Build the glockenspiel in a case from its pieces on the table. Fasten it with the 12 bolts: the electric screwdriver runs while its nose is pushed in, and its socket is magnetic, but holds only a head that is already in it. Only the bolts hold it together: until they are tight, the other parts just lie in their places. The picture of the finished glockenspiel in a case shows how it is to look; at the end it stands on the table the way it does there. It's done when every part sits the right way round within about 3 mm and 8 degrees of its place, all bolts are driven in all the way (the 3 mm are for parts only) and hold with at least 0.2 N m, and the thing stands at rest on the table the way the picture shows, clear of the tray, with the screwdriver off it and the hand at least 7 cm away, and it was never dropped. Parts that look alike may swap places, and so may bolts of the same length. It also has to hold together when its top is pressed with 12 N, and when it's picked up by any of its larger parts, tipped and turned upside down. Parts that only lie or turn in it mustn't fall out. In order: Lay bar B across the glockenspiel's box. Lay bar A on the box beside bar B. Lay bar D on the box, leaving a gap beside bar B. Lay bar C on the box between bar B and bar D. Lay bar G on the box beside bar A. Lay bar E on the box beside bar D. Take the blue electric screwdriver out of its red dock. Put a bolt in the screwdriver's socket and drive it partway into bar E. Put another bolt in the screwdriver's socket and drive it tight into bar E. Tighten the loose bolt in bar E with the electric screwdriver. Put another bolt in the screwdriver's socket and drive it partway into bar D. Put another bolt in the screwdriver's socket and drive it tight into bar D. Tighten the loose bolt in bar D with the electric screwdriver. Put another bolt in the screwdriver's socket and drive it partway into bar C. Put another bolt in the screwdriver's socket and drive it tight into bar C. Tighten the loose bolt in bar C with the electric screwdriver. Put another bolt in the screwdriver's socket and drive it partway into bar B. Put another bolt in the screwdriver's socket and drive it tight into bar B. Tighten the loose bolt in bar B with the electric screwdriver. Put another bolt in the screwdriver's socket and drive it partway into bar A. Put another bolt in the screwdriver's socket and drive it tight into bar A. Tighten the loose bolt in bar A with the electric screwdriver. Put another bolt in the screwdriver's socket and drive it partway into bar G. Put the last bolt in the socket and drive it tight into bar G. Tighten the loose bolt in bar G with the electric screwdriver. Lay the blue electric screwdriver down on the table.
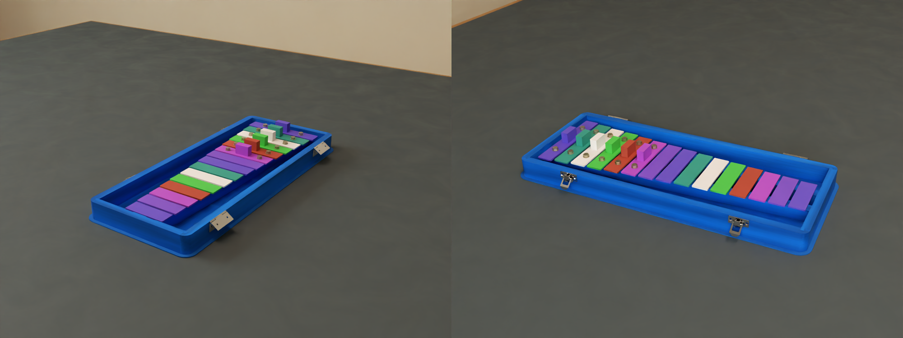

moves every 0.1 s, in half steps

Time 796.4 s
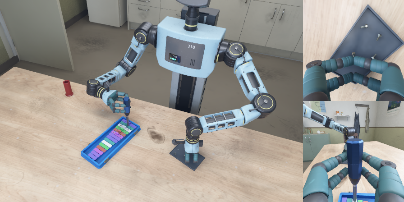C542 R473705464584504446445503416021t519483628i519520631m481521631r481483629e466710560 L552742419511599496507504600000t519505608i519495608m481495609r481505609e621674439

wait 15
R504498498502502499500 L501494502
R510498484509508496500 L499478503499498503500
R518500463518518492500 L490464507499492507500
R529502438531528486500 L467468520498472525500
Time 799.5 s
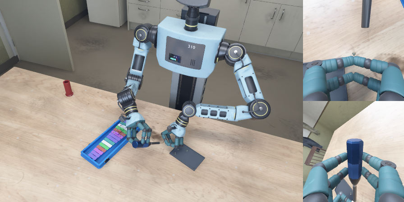C542 R497711415536545418428570507020t519483628i519520631m481521631r481483629e480713530 L530740435466587466434503575000t519505608i519496608m481495609r481505609e623687448

R535540504
R521528512
hold
hold
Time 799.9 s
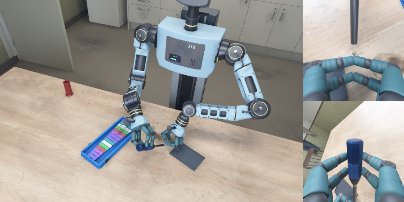C542 R500715416534547418430570511020t519483628i519520631m481521631r481483629e484714531 L529740436466587466434503575000t519505608i519496608m481495609r481505609e623687448

hold
hold
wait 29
R501498502503502503500 L496496500498502501500
R501496502507506506500 L490494493497502499500
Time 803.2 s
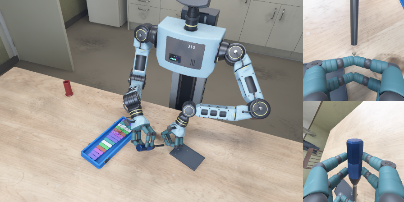C542 R500716416533548419429569512020t519483628i519520631m481521631r481483629e484714531 L529740435465587466434504575000t519505608i519496608m481495609r481505609e623687448

R503496501510510508500 L490492492497502499500
R501496502510510508500 L490492492497502499500
R501496502508508507500 L494492496
hold
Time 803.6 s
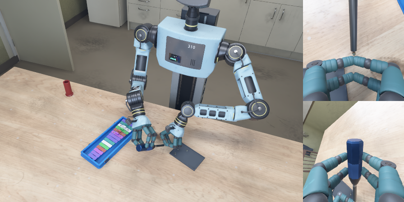C542 R500716416526554420427565520020t519483628i519520631m481521631r481483629e486713529 L527739434465587465435505576000t519505608i519496608m481495609r481505609e621687447

hold
hold
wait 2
Re519502498 Le501508506
hold
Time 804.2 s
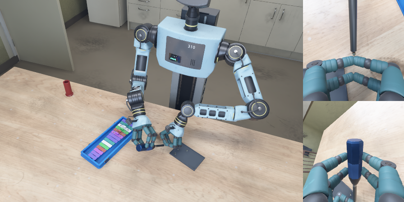C542 R500715416526554420426565520020t519483628i519520631m481521631r481483629e487713528 L527738434465587465435505576000t519505608i519496608m481495609r481505609e621687447

L501500502
hold
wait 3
L498498501
hold
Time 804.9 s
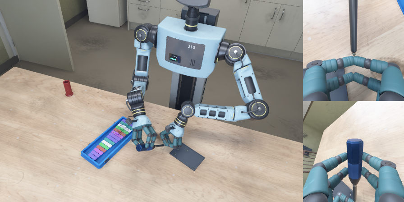C542 R500715416526554420426565520020t519483628i519520631m481521631r481483629e489714528 L527738434465587465435505576000t519505608i519496608m481495609r481505609e622688448

L497498499
hold
L497498499
hold
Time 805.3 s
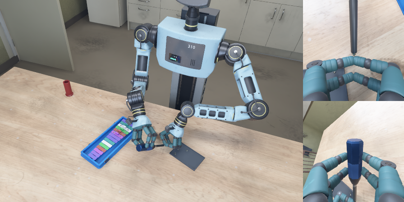C542 R500715416526554420426565520020t519483628i519520631m481521631r481483629e489714528 L527738433465587465435505576000t519505608i519496608m481495609r481505609e621688448

L498496501
L498496501
hold
L498498501
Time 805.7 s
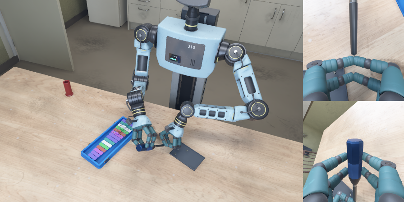C542 R500716416526554420426565520020t519483628i519520631m481521631r481483629e489714528 L527738433465587465435505576000t519505608i519496608m481495609r481505609e621688448

hold
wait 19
L498498501
hold
Lt500497498i500505497m500506496r500494496
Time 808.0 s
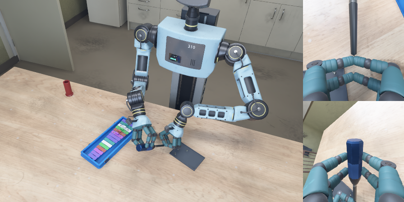C542 R500715416526554420426565520020t519483628i519520631m481521631r481483629e489714528 L526738433465587465435505576000t519505608i519496608m481495609r481505609e621688448

Lt500499499i500501499m500502499r500498499
R502498504 Lt500501500i500499500m500499500r500501500
Lt500504500i500496500m500497500r500503500
Lt500506500i500494500m500494499r500505499
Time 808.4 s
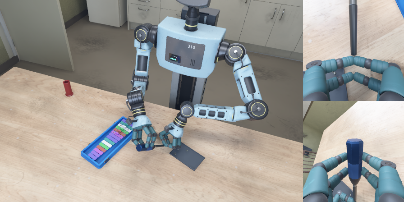C542 R500716416526554420426565520020t519483628i519520631m481521631r481483629e489714528 L526738433465587465435505576000t519506608i519495608m481493610r481507609e621688448

Lt500506501i500492501r500505500
Lr500504500
Li500497501
hold
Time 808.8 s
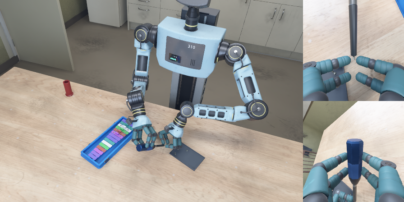C542 R500716416526554420426565520020t519483628i519520631m481521631r481483629e489714528 L526738433465587465435505576008t519512609i519488609m481488609r481512609e621688447

hold
hold
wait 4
Le502510508
hold
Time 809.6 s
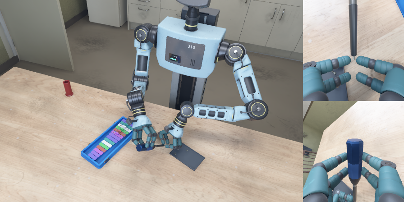C542 R500715416526554420426565520020t519483628i519520631m481521631r481483629e489714528 L526738433465587465435505576009t519512609i519487609m481488609r481512609e621688448

hold
hold
hold
hold
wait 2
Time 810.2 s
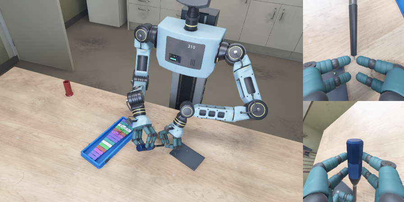C542 R500716416526554420426565520020t519483628i519520631m481521631r481483629e489714528 L526738433465587465435505576009t519512609i519487609m481488609r481512609e621689449

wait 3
R498494501 L504500505500498500500i500501499m500501499r500499499
R489480494 L514504511502492499500t500498499i500504498m500504498r500496498
R477468497496496500500 L526508519506478495500t500496498i500507496m500506496r500493496
R464464521485486505500 L534506517514452487500t500495497i500508495m500508495r500492495
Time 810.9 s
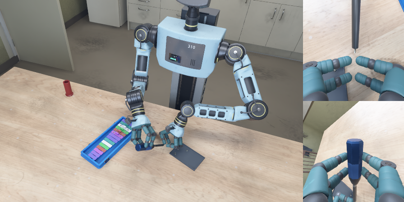C542 R499713415526554420426565520020t519483628i519520631m481521631r481483629e488713527 L528739434468588464432504573004t519510608i519491607m481491607r481509607e621690449

R453466555474474510500 L536502512523428483500t500501501i500498502m500498502r500502502
R445474587463464515500 L538498507530410480500
R444480607457458517500 L538494507536402481500r500504503e447514496
R445482615454454519500 L540492506540398486500t500501501e459492482
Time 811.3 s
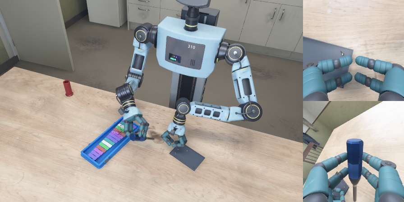C542 R490709426537542417421561495020t519483628i519520631m481521631r481483629e478715540 L535739437491595470407503537005t519511609i519490609m481490608r481510609e615694450

R446482617451454518500 L544492504542396492500
R448482616451454518500 L545494501543396498500
R447482615451454518500 L547494501541396503500
R447482615451452518500e482480570 L547496502539398508500
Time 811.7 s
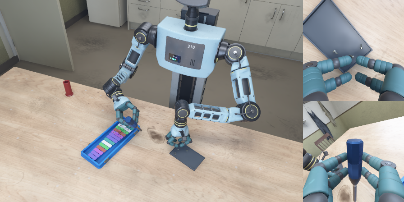C542 R481707445555524420421546460020t519483628i519520631m481520631r481483629e468712560 L542738439504600493402503479006t519511609i519489609m481489609r481511609e614693450

R446480613451452518500 L545500501534406513500
R446480613451452518500 L534514502526430512500
R446482613451454518500 L522522501517454508500
R449488609453456517500 L512518501
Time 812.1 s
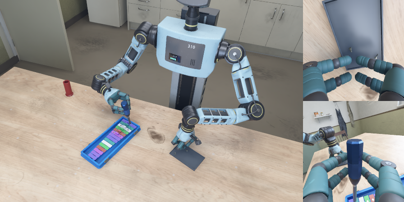C542 R472705463573511432432523431020t519483628i519520631m481520631r481483629e467709567 L547739440497599511420504440006t519511609i519489609m481489609r481511609e620695454

R456500595458460515500 L506510499503490501500
R471518566472472511500 L503504501
R485530535485484505500
R496526515
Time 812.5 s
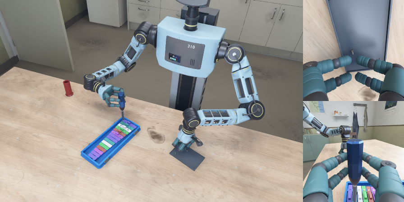C542 R465706475583505444444504418020t519483628i519520631m481520630r481483629e465708569 L547741440496599512423505436006t519511609i519489609m481489609r481511609e621696454

R501514506498496501500
hold
hold
hold
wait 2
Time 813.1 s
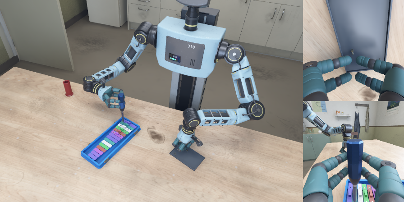C542 R465708476584505445445503417020t519483628i519520631m481520630r481483629e465708568 L547741440496599512423504436006t519511609i519489609m481489609r481511609e621696454

hold
hold
hold
hold
hold
hold
Rm500463478
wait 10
R503498501 L503500501
R503504501 L503506503
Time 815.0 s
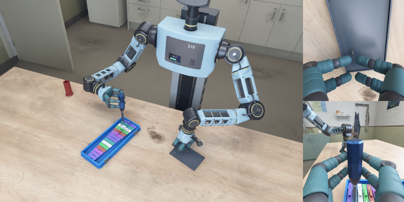C542 R465708476584505445445503417020t519483628i519520631m481520630r481483629e465708568 L547741440496599512423504436006t519511609i519489609m481489609r481511609e621696454

R502510499 L503512503501500502500
L503512503
hold
R503500501 L503502501
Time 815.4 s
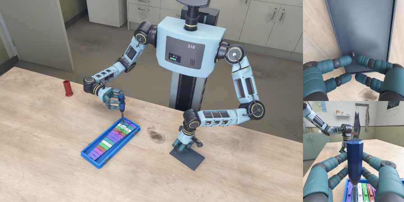C542 R465710475584505445445503417020t519483628i519520631m481520630r481483629e465708568 L548743440495599512423504436006t519511609i519489609m481489609r481511609e621696455

hold
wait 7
R501500502
hold
R503502501
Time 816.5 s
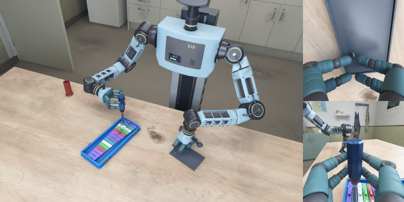C542 R465710475584505445445503417020t519483628i519520631m481520630r481483629e466708568 L548743440495599512423504436006t519511609i519489609m481489609r481511609e621696455

R503502501
hold
hold
R501500502
hold
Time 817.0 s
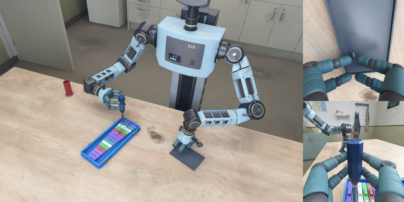C542 R465711475584505445445503417020t519483628i519520631m481520630r481483629e466708568 L548743440495599512423504436006t519511609i519489609m481489609r481511609e621696455

hold
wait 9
R503500501
R503502501
R503504501
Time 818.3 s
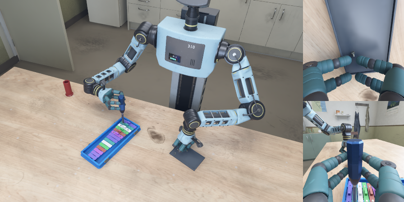C542 R465711475584505445445503417020t519483628i519520631m481520630r481483629e466708568 L548743440495599512423504436006t519511609i519489609m481489609r481511609e621696455

R501504502
R501504502
hold
R503504501
R503506501
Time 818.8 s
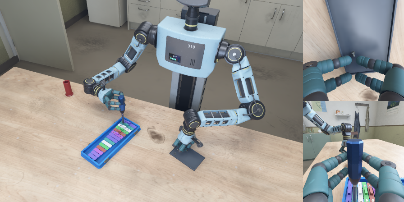C542 R465712475584504445445503417020t519483628i519520631m481520630r481483629e466708568 L548743440495599512423504436006t519511609i519489609m481489609r481511609e621696455

R503508501
hold
R501506502
R501506502
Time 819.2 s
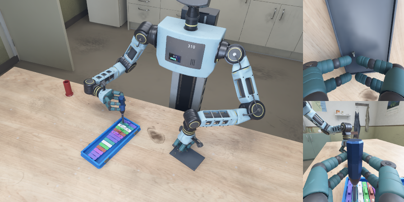C542 R465713475583504445445503417020t519483628i519520631m481520630r481483629e466708568 L548743440495599512423504436006t519511609i519489609m481489609r481511609e621696455

hold
hold
hold
hold
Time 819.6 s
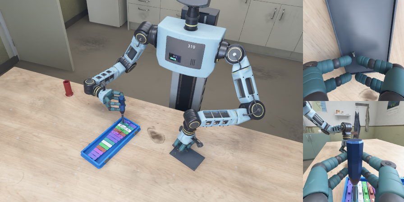C542 R465713476584504445445503417020t519483628i519520631m481520630r481483629e466708568 L548743440495599512423504436006t519511609i519489609m481489609r481511609e621696455

hold
hold
R503498501
R503494501
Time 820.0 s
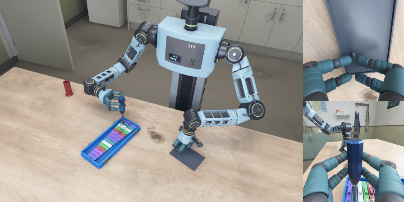C542 R465713476584504445445503417020t519483628i519520631m481520630r481483629e466709568 L548743440495599512423504436006t519511609i519489609m481489609r481511609e621696455

hold
hold
hold
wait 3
Re507506492
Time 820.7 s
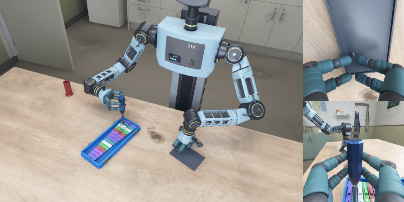C542 R465712475583505445445503417020t519483628i519519631m481520630r481483629e466708568 L548743440495599512423504436006t519511609i519489609m481489609r481511609e621696455

hold
hold
hold
hold
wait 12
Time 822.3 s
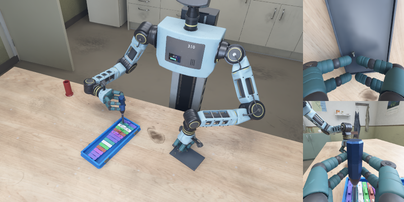C542 R465712475584505445445503417020t519483628i519519631m481520630r481483629e467709567 L548743440495599512423504436006t519511609i519489609m481489609r481511609e621696455

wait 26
R501494502 L503504501500502500500
R501488502 L503512501500506500500
R501476502 L503518501500508500500
R501464502 L503518503
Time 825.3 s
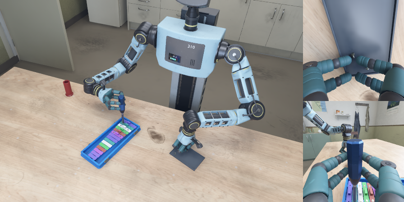C542 R465711475584505445445503417020t519483628i519519631m481520630r481483629e467709567 L548744440496599512421504438006t519511609i519489609m481489609r481511609e622696455

R503454501 L503514503
R503448501
R501454502
R501470502
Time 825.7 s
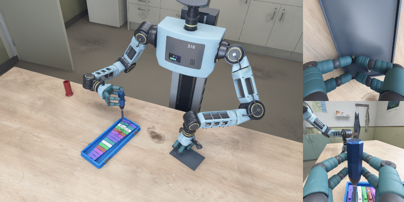C542 R465704476583505445445503417020t519483628i519519631m481520630r481483629e465708567 L548746440496599512421504439006t519511609i519489609m481489609r481511609e622696455

hold
hold
Lt500500501
hold
Le503488488
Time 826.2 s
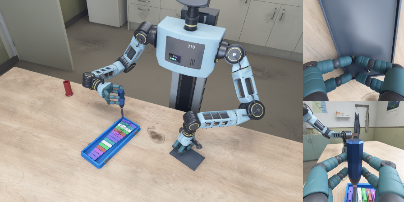C542 R465702476584505445445503417020t519483628i519519631m481520630r481483629e465708567 L548746440496599512421504439006t519511609i519489609m481489609r481511609e622696455

hold
hold
R503498501
Li500499501
